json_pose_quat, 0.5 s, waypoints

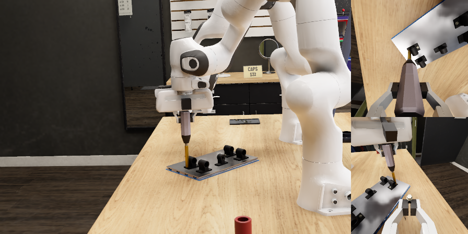R 518 -158 173, 24 95 -19, 97 -24 -1, 3. L 485 57 194, 1 -1 -100, -97 -24 0, 33. Camera 285 1829 600, 13 -97 -22, -99 -12 -5
{"right": {"position": [0.518, -0.158, 0.173], "rotation": [0.393, -0.609, -0.474, -0.499], "gripper": 0.003}, "left": {"position": [0.485, 0.057, 0.194], "rotation": [0.002, 0.787, -0.616, 0.005], "gripper": 0.033}}

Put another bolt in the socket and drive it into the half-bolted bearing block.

{"right": {"gripper": 0.000}, "left": {"position": [0.484, 0.058, 0.191], "rotation": [0.001, 0.787, -0.617, 0.001], "gripper": 0.023}}
